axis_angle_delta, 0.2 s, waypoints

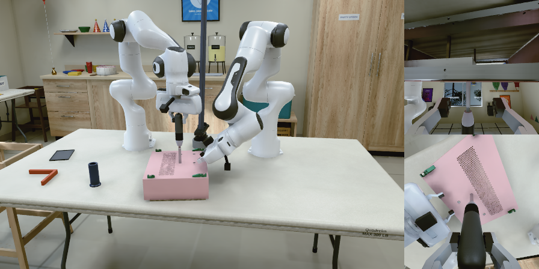R 495 -3 285, 0 0 -100, -34 -94 0, 33. L 501 92 132, 2 -82 -58, 100 2 0, 60. Camera 1748 316 617, -94 -17 -29, -17 99 -1

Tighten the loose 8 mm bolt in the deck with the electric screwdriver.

right position: 0.0 0.0 -0.3; rotation: -0.54 -0.20 -0.82 0.1; gripper: 0.0
left position: 0.0 0.0 0.0
